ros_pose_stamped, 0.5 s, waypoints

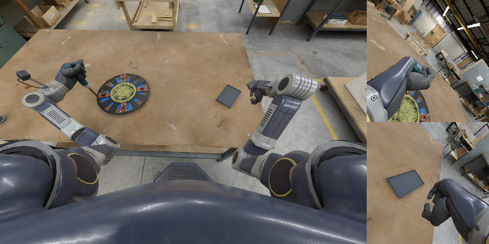R 455 -326 872, 0 0 -100, 99 -17 0, 3, tips 17 33 107, 18 61 108, 6 43 74, -10 40 66, -21 39 60. L 571 433 964, 51 -86 -6, -86 -51 -3, 0, tips 34 -66 101, 21 -41 65, 5 -40 66, -10 -34 61, -23 -33 58. Base. Head 0 64. Camera 95 1 1350, 44 0 -90, 0 -100 0
right_pose: {position: {x: 0.4555, y: -0.3265, z: 0.8718}, orientation: {x: 0.764, y: 0.645, z: 0.000, w: 0.002}}
right_gripper: {position: 0.0033}
right_thumb: {thumb_x: 0.0173, thumb_y: 0.0335, thumb_z: 0.1065}
right_index: {index_x: 0.0182, index_y: 0.0606, index_z: 0.1080}
right_middle: {middle_x: 0.0065, middle_y: 0.0430, middle_z: 0.0740}
right_ring: {ring_x: -0.0096, ring_y: 0.0400, ring_z: 0.0661}
right_little: {little_x: -0.0210, little_y: 0.0389, little_z: 0.0597}
left_pose: {position: {x: 0.5706, y: 0.4330, z: 0.9638}, orientation: {x: 0.627, y: -0.367, z: 0.602, w: 0.331}}
left_gripper: {position: 0.0000}
left_thumb: {thumb_x: 0.0343, thumb_y: -0.0655, thumb_z: 0.1007}
left_index: {index_x: 0.0205, index_y: -0.0412, index_z: 0.0650}
left_middle: {middle_x: 0.0054, middle_y: -0.0395, middle_z: 0.0656}
left_ring: {ring_x: -0.0099, ring_y: -0.0341, ring_z: 0.0611}
left_little: {little_x: -0.0228, little_y: -0.0327, little_z: 0.0581}
base: {forward: 0.0000, left: 0.0000, turn_left: 0.000}
head: {pan: 0.001, tilt: 1.111}

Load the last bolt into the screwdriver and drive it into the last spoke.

right_pose: {position: {x: 0.4554, y: -0.3265, z: 0.8719}, orientation: {x: 0.764, y: 0.645, z: 0.000, w: 0.002}}
right_thumb: {thumb_x: 0.0171, thumb_y: 0.0331, thumb_z: 0.1066}
right_index: {index_x: 0.0180, index_y: 0.0610, index_z: 0.1075}
right_middle: {middle_x: 0.0065, middle_y: 0.0431, middle_z: 0.0742}
right_ring: {ring_x: -0.0096, ring_y: 0.0400, ring_z: 0.0662}
right_little: {little_x: -0.0208, little_y: 0.0389, little_z: 0.0600}
left_pose: {position: {x: 0.5704, y: 0.4333, z: 0.9571}, orientation: {x: 0.627, y: -0.367, z: 0.602, w: 0.330}}
left_thumb: {thumb_x: 0.0342, thumb_y: -0.0665, thumb_z: 0.1009}
left_index: {index_x: 0.0207, index_y: -0.0471, index_z: 0.0569}
left_middle: {middle_x: 0.0057, middle_y: -0.0455, middle_z: 0.0557}
left_ring: {ring_x: -0.0112, ring_y: -0.0452, ring_z: 0.0551}
left_little: {little_x: -0.0222, little_y: -0.0408, little_z: 0.0510}
base: {forward: 0.0000, left: 0.0001, turn_left: 0.000}
head: {pan: -0.001, tilt: 1.110}
